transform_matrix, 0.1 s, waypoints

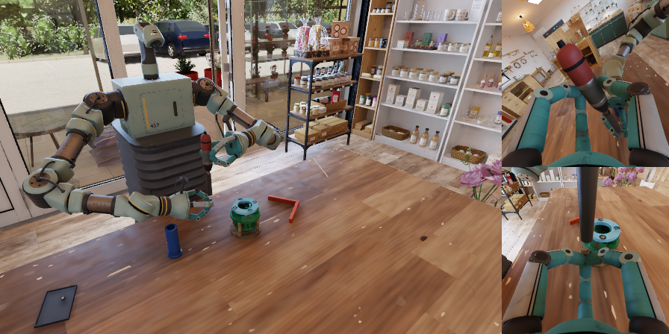R 489 -16 883, 9 95 -30, 85 -23 -48, 0, tips 0 -9 133, 7 4 133, -6 3 132. L 498 -10 1070, 18 -98 -3, -98 -18 1, 21, tips 0 29 146, 6 -12 140, -5 -13 140. Base. Camera 1256 -400 1460, -72 52 -46, 59 81 -1
right matrix: 0.520 0.849 0.087 0.489 0.213 -0.228 0.950 -0.016 0.827 -0.476 -0.300 0.883; gripper: 0.000; thumb: 0.000 -0.009 0.133; index: 0.007 0.004 0.133; middle: -0.006 0.003 0.132
left matrix: 0.012 -0.984 0.178 0.498 -0.026 -0.178 -0.984 -0.010 1.000 0.007 -0.028 1.070; gripper: 0.021; thumb: 0.000 0.029 0.146; index: 0.006 -0.012 0.140; middle: -0.005 -0.013 0.140
base: 0.000 0.000 0.000

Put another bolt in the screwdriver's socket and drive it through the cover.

right matrix: 0.521 0.849 0.087 0.489 0.213 -0.228 0.950 -0.016 0.827 -0.476 -0.300 0.883; thumb: 0.000 -0.006 0.132; index: 0.002 -0.001 0.128; middle: -0.002 0.002 0.129
left matrix: 0.011 -0.984 0.178 0.496 -0.026 -0.178 -0.984 -0.008 1.000 0.006 -0.027 1.060; gripper: 0.007; thumb: 0.000 0.001 0.133; index: -0.005 0.003 0.130; middle: 0.005 0.003 0.130
